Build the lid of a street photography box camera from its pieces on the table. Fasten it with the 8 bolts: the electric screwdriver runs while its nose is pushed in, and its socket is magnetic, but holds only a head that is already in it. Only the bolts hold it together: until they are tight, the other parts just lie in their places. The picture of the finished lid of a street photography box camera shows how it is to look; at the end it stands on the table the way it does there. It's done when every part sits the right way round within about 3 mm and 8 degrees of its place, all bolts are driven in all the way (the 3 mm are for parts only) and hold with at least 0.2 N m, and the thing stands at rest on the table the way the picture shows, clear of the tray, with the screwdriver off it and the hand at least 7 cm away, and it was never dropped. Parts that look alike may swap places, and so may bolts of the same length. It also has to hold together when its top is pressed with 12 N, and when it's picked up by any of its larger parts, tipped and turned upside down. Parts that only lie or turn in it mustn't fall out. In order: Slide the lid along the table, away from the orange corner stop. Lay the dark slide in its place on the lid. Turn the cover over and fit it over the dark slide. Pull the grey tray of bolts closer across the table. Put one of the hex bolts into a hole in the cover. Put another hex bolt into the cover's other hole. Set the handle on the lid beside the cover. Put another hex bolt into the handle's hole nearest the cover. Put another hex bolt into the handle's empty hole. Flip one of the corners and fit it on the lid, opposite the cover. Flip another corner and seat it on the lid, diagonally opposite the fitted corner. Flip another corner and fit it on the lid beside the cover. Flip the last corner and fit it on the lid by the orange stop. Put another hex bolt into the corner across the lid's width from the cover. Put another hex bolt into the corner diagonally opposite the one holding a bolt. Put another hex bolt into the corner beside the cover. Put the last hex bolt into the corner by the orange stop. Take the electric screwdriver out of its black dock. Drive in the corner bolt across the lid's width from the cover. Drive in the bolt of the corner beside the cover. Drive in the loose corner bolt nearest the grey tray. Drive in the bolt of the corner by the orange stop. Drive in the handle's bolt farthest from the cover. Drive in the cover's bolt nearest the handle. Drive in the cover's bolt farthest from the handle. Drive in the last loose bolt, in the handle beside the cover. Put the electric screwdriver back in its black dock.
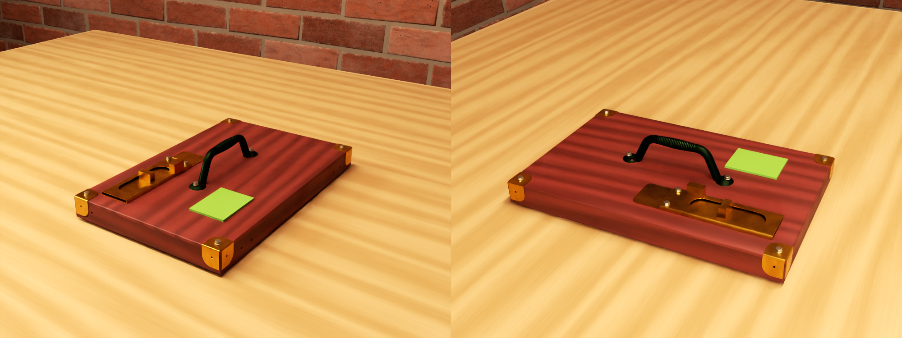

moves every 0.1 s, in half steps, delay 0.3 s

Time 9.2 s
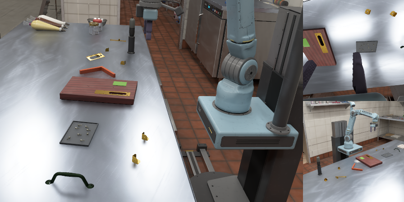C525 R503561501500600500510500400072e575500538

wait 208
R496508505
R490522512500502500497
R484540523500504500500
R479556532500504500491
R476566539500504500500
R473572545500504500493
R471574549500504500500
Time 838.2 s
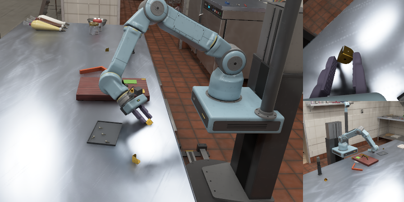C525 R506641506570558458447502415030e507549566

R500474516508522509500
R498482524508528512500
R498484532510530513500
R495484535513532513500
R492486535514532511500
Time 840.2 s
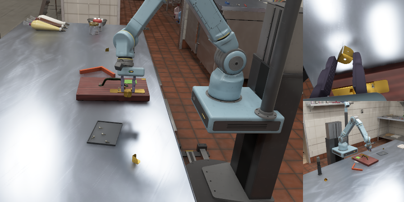C525 R481625536501593463400501500030e534517567

R409500526518530497500
R405502526517530495500
R406504524517532495500
R409506524518532494500
R413508522516530493500
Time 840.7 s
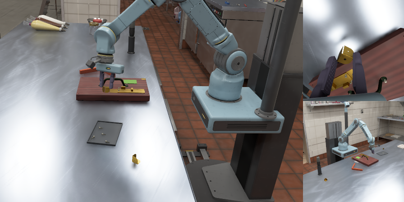C525 R458624544495598480405501530030e527526557

R429510517513528493500
R449512512512526494500
R471518507508518496500
R489526501
R497524500
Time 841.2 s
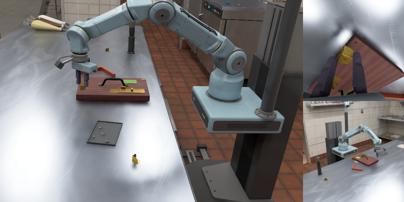C525 R435626550498600496417501556030e512547551

R501512498500500500500
hold
hold
hold
hold
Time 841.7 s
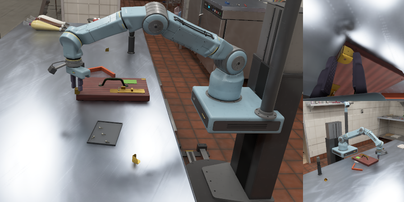C525 R431631551500600500422500563030e508554550

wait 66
R502508501500502500500
R503518503501504498500
R503522505501504498500
R503522505500504500500
R503516505
R505508504
R503502503
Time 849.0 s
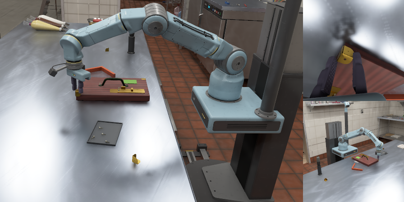C525 R431634551501600500423500564030e508555550

R502500501500500497515
R502500501500500497505
hold
hold
hold
